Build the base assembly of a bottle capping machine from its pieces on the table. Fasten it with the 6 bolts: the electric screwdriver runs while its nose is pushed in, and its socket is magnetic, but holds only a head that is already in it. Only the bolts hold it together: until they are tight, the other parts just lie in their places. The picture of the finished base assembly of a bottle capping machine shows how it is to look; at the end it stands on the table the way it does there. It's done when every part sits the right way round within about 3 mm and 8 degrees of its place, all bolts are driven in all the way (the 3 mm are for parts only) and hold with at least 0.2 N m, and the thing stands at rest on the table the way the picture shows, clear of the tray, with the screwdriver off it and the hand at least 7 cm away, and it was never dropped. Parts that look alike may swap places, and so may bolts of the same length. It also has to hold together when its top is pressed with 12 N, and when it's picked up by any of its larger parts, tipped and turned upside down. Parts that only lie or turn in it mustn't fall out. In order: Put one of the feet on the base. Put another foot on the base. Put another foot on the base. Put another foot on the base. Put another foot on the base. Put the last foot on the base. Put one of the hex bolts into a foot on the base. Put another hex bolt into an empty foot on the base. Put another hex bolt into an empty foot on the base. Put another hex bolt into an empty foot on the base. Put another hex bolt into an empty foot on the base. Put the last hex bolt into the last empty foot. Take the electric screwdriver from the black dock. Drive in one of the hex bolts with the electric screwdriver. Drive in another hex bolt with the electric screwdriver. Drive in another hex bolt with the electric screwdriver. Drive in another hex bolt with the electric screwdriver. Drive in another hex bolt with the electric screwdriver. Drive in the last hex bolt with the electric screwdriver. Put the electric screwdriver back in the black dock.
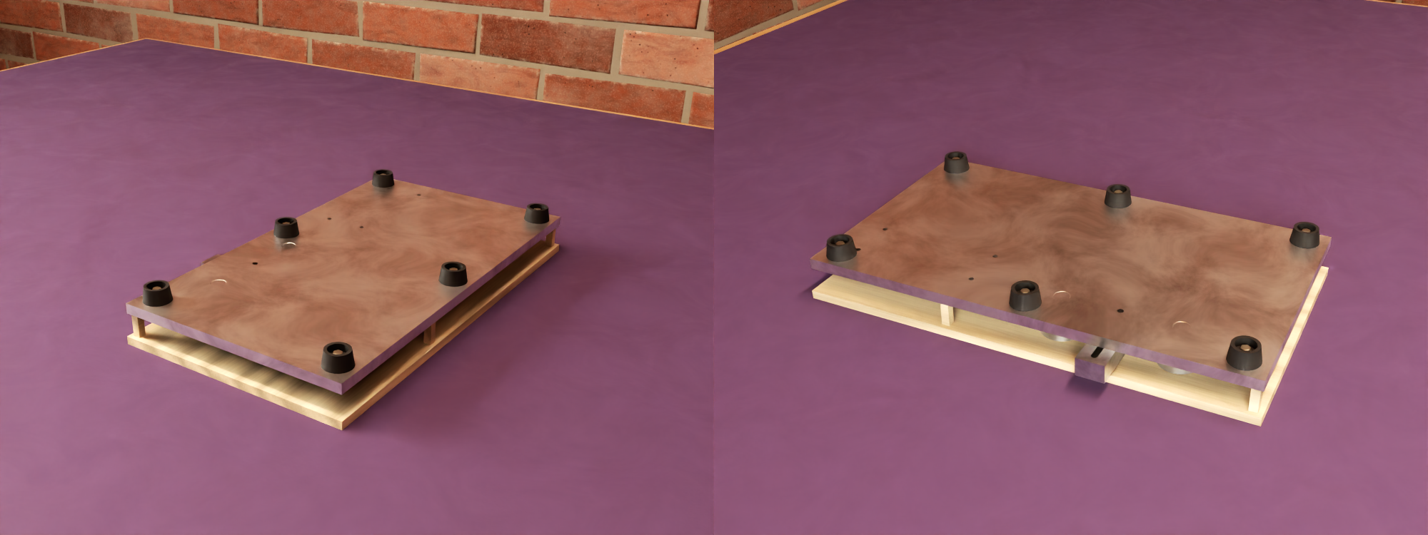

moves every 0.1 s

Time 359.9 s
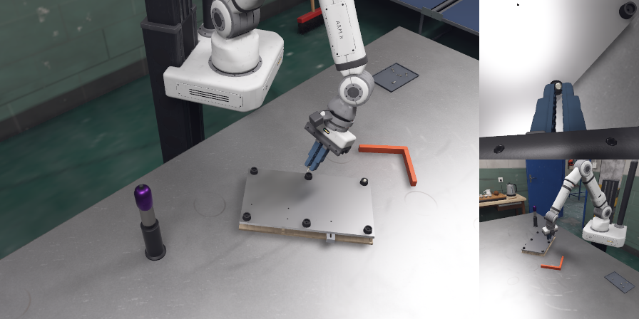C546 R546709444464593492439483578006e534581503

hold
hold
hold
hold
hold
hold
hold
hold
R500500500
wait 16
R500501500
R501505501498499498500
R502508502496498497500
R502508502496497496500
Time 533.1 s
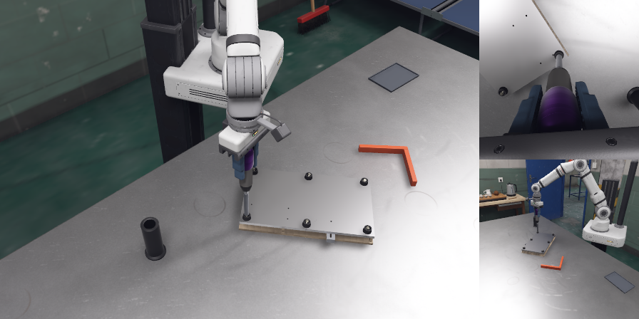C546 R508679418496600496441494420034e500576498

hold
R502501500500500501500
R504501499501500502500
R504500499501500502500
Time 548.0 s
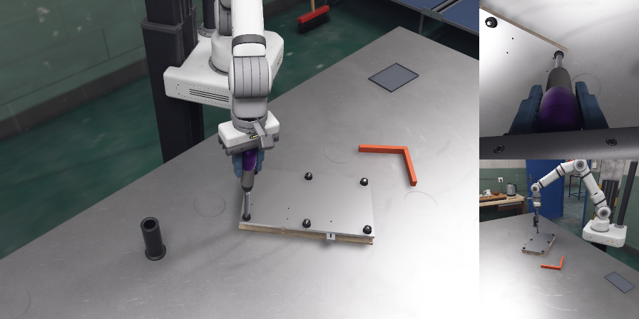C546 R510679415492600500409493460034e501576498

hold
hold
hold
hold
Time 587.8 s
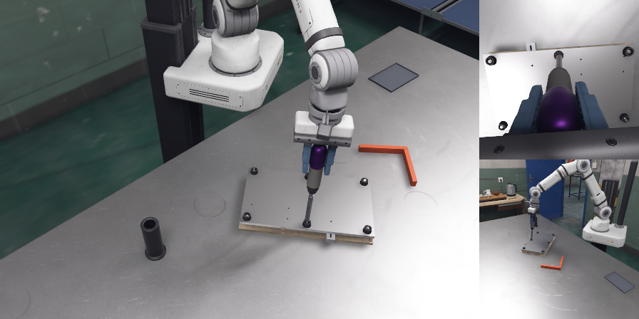C546 R544680413491599492401492513034e516577500

R498499492506500499500
R498498491506500498500
R498498491506500498500
R498498492505500499500
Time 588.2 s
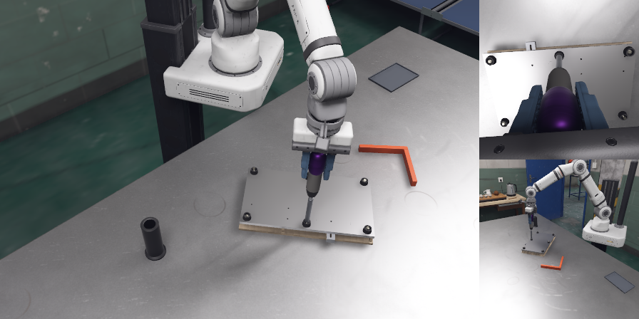C546 R544680410493600500401493512034e516580495

R498499493504500499500
hold
R499499498501500500500
R500499500500500500500
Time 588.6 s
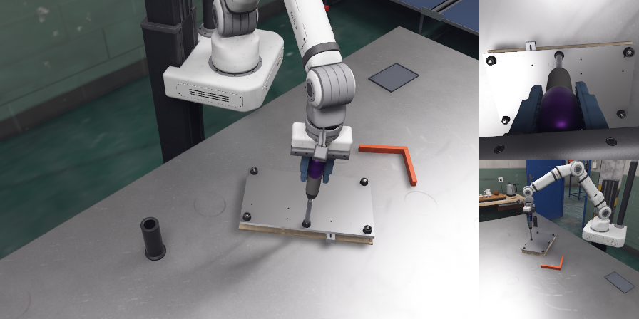C546 R543680408494600505401493512034e516583492

hold
hold
hold
hold
hold
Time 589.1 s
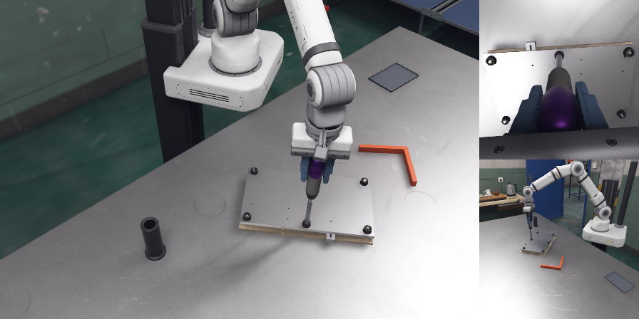C546 R543680408494600504401493512034e516583492

hold
hold
hold
hold
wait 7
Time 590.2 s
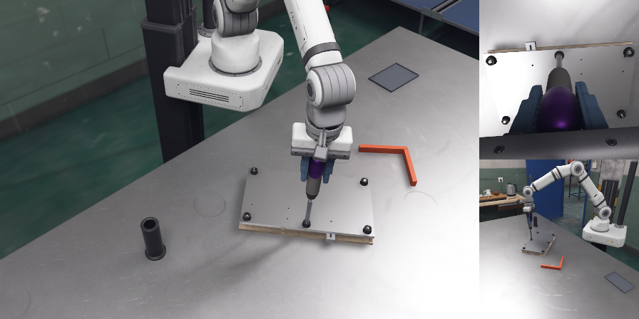C546 R543680408494600504401493512034e516583492

R500498500
R500497500
hold
R500499501
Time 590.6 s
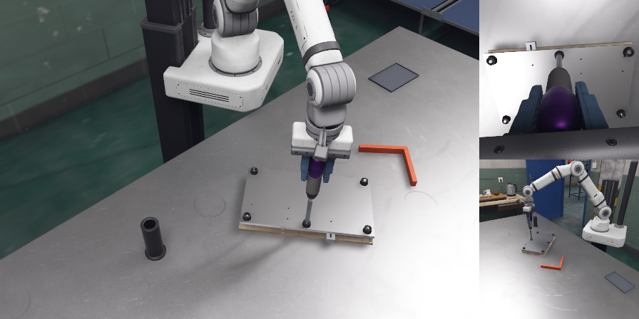C546 R543679408494600504401493512034e516582492

hold
hold
hold
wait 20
R500499501
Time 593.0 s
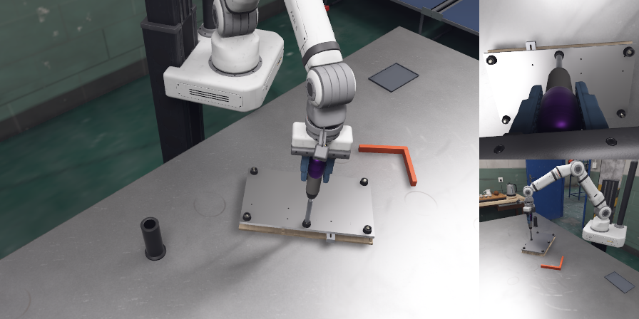C546 R543679408494600504401493512034e516582492

R501499502499500501500
R501501502
hold
R499501500
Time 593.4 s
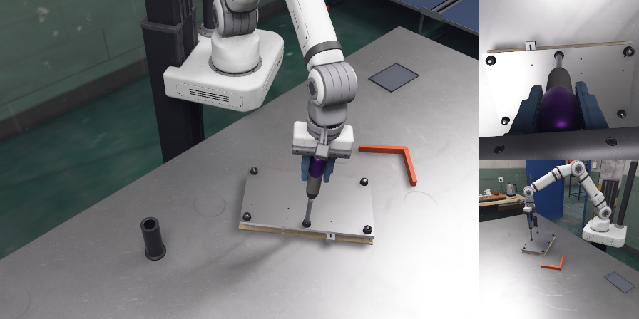C546 R544680409493600503401493512034e517582492

hold
hold
hold
hold
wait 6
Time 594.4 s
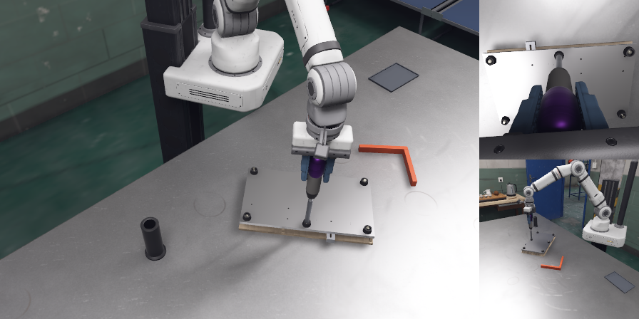C546 R543680409493600503401493512034e516582492

hold
hold
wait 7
R500502500
R500504500
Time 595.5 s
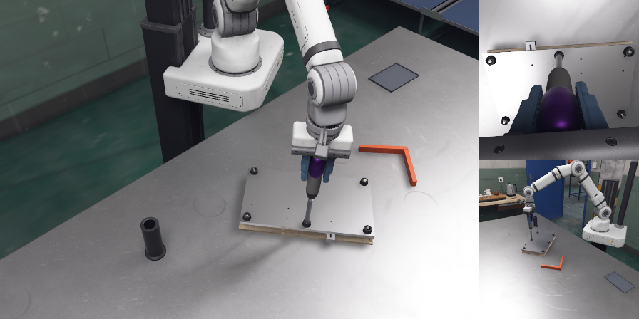C546 R543680409493600503401493512034e516582492

R500505500
R500505500
hold
R500505500
